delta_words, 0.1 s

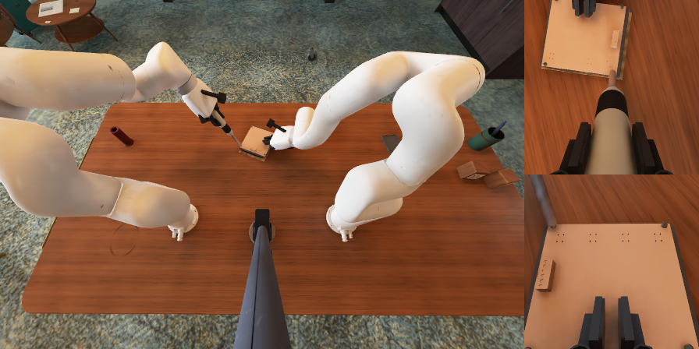R 30 729 513, -71 63 31, 40 0 92, 10. L -181 579 516, 43 90 -8, -26 3 -97, 31. Camera 786, 0 91 42, 100 0 0

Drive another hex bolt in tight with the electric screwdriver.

R right 1 down 6 near 2 tipnear 1 L down 2 tipaway 0 close 31
